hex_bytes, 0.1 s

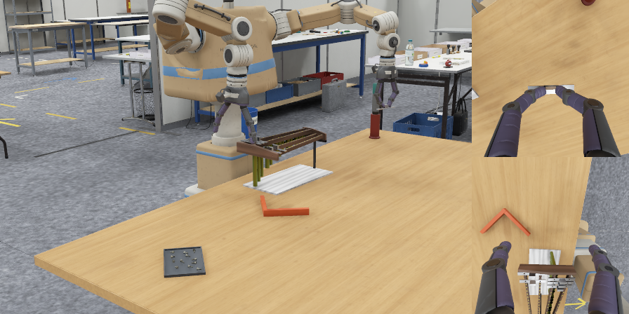R -17 424 1767, -8 100 6, -77 -10 64, 126, tips 0 -74 146, 0 74 147. L 562 446 2286, 0 100 0, 90 0 44, 13, tips 0 16 145, 0 -14 146. Base. Camera 640, -1 27 96, 100 3 0

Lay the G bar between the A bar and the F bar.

8077FF8028008008000008008008008008008007FD7FA7FE7F9801800FFF8008008008008008007DF7047FF
